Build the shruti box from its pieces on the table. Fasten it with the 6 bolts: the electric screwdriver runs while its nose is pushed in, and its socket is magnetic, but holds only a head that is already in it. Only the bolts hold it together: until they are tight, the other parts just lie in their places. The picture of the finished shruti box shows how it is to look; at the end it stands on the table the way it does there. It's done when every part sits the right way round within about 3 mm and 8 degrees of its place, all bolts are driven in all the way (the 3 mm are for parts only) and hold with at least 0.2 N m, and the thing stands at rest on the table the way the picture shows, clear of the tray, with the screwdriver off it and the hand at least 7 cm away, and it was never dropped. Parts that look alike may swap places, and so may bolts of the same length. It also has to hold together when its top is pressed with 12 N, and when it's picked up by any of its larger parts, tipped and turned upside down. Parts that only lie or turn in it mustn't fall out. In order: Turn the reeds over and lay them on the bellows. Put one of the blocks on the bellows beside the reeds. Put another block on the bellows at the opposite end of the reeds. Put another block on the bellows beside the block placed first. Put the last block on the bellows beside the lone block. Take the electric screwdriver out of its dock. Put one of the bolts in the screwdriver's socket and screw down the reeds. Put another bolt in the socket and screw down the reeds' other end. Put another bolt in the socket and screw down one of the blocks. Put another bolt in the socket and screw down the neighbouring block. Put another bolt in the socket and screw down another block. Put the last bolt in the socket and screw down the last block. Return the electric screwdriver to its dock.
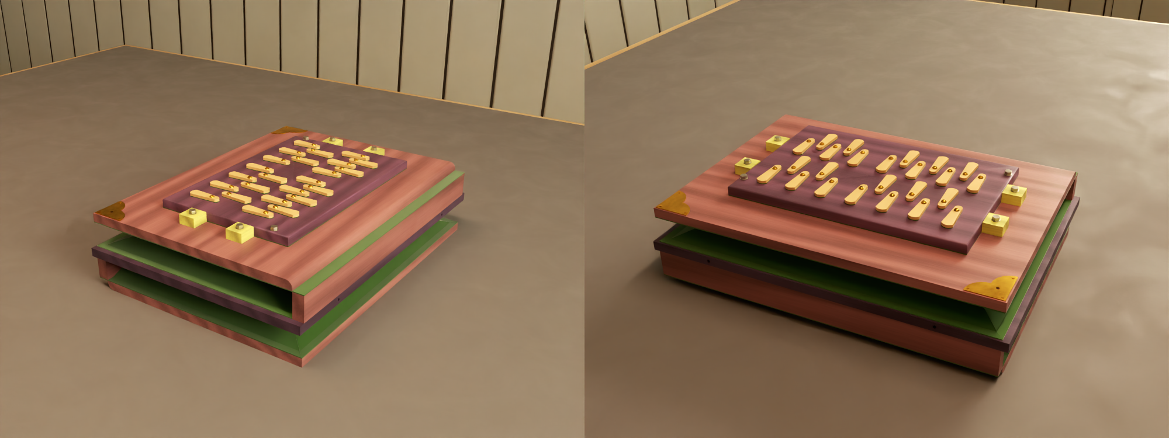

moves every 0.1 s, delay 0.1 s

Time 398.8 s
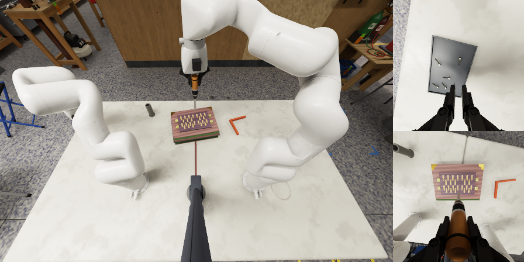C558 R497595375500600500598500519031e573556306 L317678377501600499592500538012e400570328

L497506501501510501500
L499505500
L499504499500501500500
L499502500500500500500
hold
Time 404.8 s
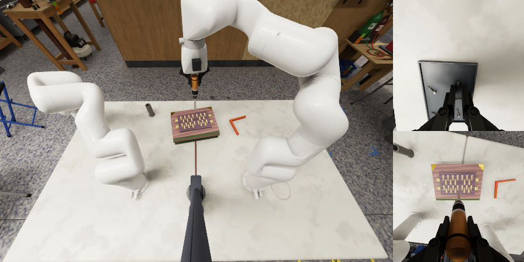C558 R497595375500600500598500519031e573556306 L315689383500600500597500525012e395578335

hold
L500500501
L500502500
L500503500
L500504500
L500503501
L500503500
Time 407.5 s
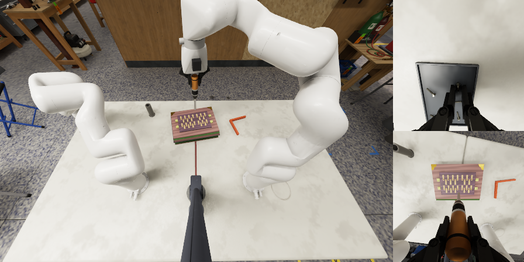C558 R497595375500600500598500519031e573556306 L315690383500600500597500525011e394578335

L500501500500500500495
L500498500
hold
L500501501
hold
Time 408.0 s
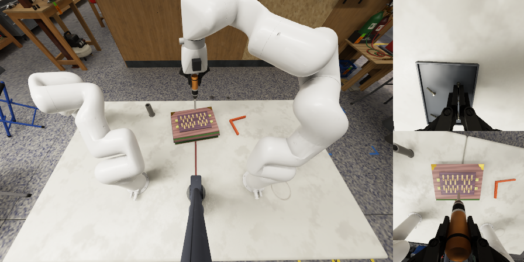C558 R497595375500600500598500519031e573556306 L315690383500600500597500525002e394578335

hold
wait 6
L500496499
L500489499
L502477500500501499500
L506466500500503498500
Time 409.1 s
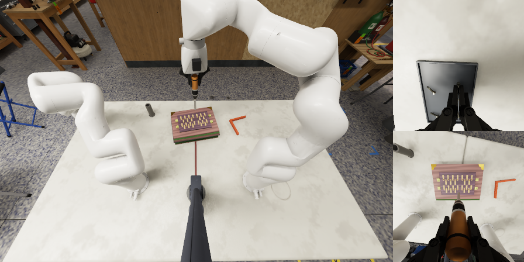C558 R497595375500600500598500519031e573556306 L315689383500600500597500525002e395577335

L518464500499506496500
L533470499498511492500
L545479498498516489500
L548484497498517488500
L551486499499517487500
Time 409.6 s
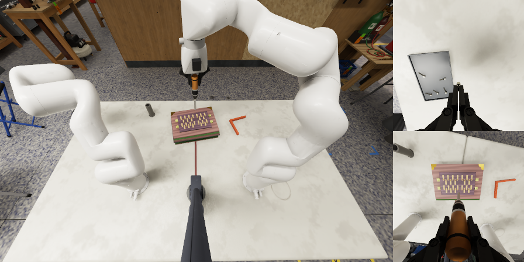C558 R497595375500600499598500519031e573556306 L328673383510599498599490509002e400568325

L553487499500517486500
L551486498501517486500
L553486498502518485500
L554487499502517485500
L551488499503516486500
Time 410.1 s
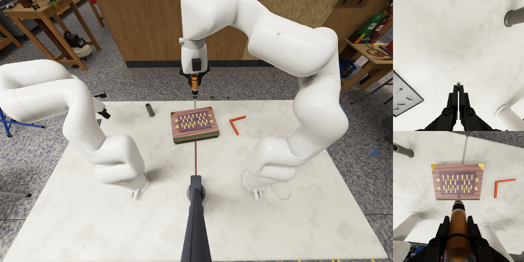C558 R497595375500600500598500519031e573556306 L355665382532594493592467477002e403562316

L552488499504517485500
L552490498504516485500
L552490498505516485500
L552491499506515484500
L551493499507514484500
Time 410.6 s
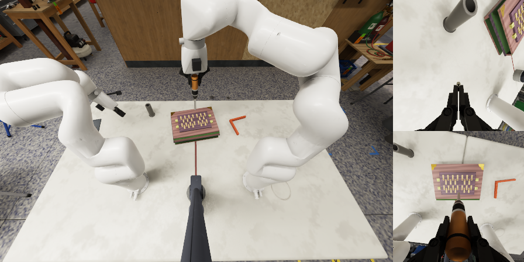C558 R497595375500600500598500519031e573556306 L383659381552584487569449449002e406559311

L552494498508514484500
L553494499509514484500
L552496498509513485500
L551496498509512484500
L552497499510511484500
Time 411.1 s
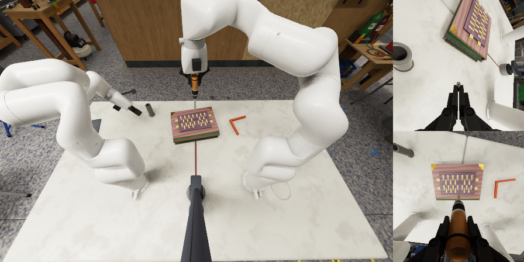C558 R497595375500600500598500519031e573556306 L411655380570569482537443426002e409558309

L552499499511511484500
L553500499512510483500
L551501499511509483500
L552501500512508483500
L552502499513507484500e509505512
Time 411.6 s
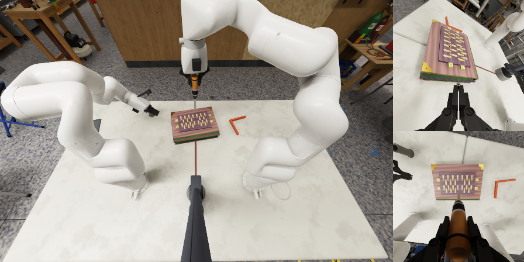C558 R497595375500600500598500519031e573556306 L440654380584549478504454411002e411559312

L550502499513506484500
R496500501 L551503497513506483500
R489500504 L550503498514505483500
R482501505499500500500 L548503499513504484500
R479501506 L544502500512503485500
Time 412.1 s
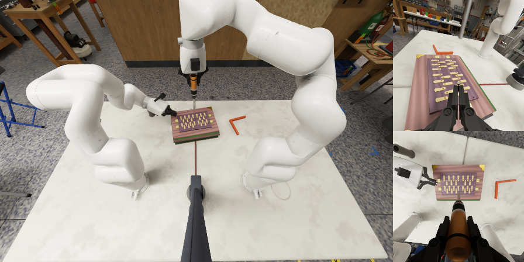C558 R495595376500600500598500519031e572557309 L468655379593527476481480404002e415562320

R482503505499500500500 L536501499510502488500
R488504503 L524501498507501492500
R495503501 L511501501504500496500
R498502500 L505500500
R500502500
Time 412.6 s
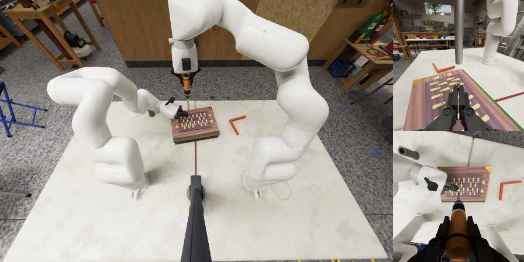C558 R487597378500600498598500518031e568562318 L484656378596513475475499403002e418566326

L499500500500499500500
hold
hold
hold
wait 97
R500501500
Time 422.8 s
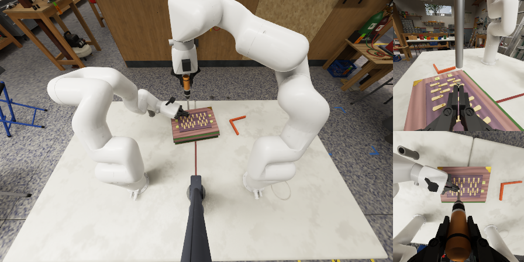C558 R487597378500600498598500518031e569561318 L484656378596513476476500403002e418566326

R500506501
R500512501
R500514501
R499512501
R499507501
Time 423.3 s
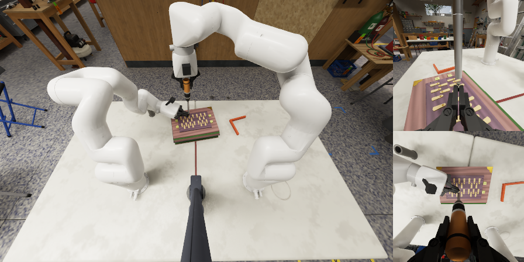C558 R487603378500600498598500518031e570561317 L484656378596513476476500403002e418566326

R500504500
R500502500
R500502499
hold
hold
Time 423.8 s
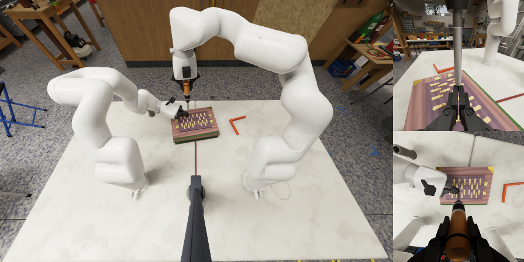C558 R487605378500600498598500518031e570561317 L484656378596513476476500403002e418566326

hold
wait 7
R500500500500503500500
R501500500500507500500
R501500500500516500500
R501499500499527500500
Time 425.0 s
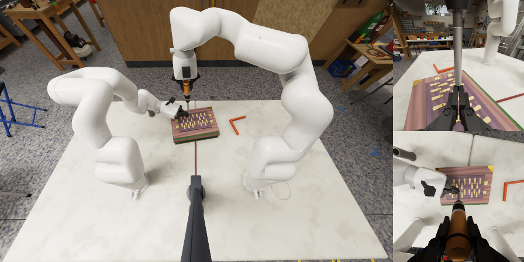C558 R487605378499600498599501513031e570560316 L484656378596513476476500403002e418566326

R500499499499534500500
R500499499500535500500
R499500499500526500500
R500500500500512500500
hold
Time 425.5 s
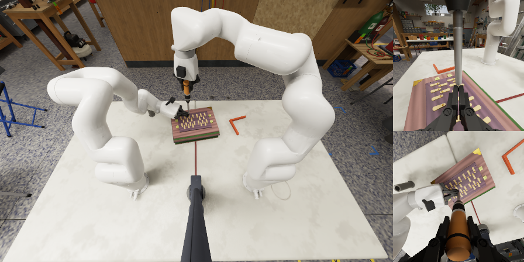C558 R487605378499600498592500460031e570559313 L484656378596513476476500403002e418566326

hold
hold
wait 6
R500499500500501500500
R500500500500506500500
R500500500500513501500
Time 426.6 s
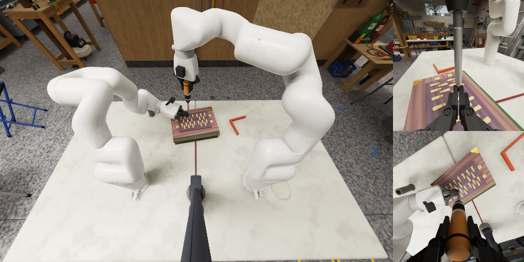C558 R487605378499600499590500456031e569559313 L484656378596513476476500403002e418566326

R500500500500526501500
R499499499500537500500
R499499499500542500500
R500499499500537500500
R500500500500523501500
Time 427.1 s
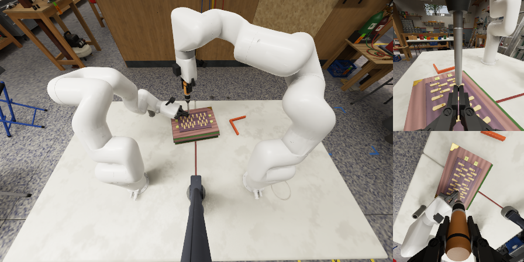C558 R488605378499600499550500413031e569559311 L484656378596513476476500403002e418566326

hold
hold
hold
Re497499495
hold
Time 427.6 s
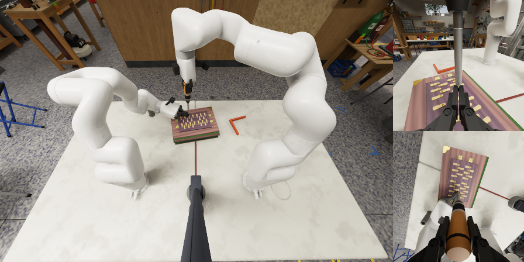C558 R488605378498600499539500408031e569558310 L484656378596513476476500403002e418566326

hold
hold
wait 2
R500499500500498501500
R500499500500494501500
R500500500500484501500
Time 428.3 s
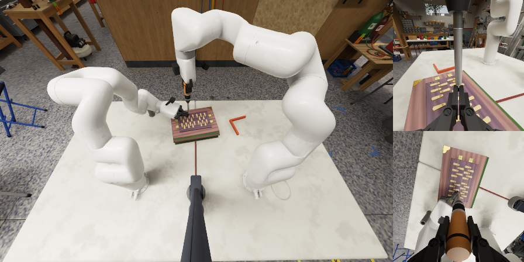C558 R488605378498600499540500408031e568558309 L484656378596513476476500403002e418566326

R499500500500471501500
R499499501500462501500
R499499501500459500500
R500499501500458500500
R500500500500457501500
